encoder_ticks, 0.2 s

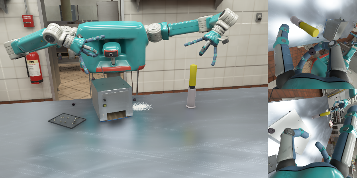R joints 64 59 -43 110 121 -56 29, 430 -81 1045, -4 87 -50, 91 24 34, 28, tips 0 -21 111, 96 0 109, 0 21 111, -96 0 109. L joints 60 92 -48 86 -46 89 -18, 438 419 1026, 1 -60 -80, 86 -41 32, 14, tips 0 14 110, 78 0 121, 0 -13 111, -86 0 117. Torso joints 380. Base. Camera 1452 -34 1229, -94 11 -33, 13 99 -2
2777,2724,1561,3303,3422,1413,2379,28,0,-21,111,96,0,109,0,21,111,-96,0,109,2733,3094,1507,3026,1524,3062,1842,14,0,14,110,78,0,121,0,-13,111,-86,0,117,380,0,0,2048

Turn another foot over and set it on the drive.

2689,2674,1630,3270,3537,1512,2415,28,0,-20,111,96,0,109,0,20,111,-96,0,109,2767,3081,1509,3056,1590,3034,1816,0,0,11,109,79,0,121,0,-9,108,-86,0,117,378,0,0,2048
